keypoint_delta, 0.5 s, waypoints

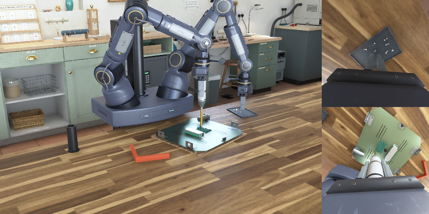R 173 429 1525, 0 100 0, -20 0 -98, 35. L 416 580 1770, 0 100 0, 34 0 94, 9. Base. Camera 614, -1 31 95, 100 2 0

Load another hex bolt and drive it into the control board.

R500499500493499466507499534 L500507500499499506502499495 B500500500
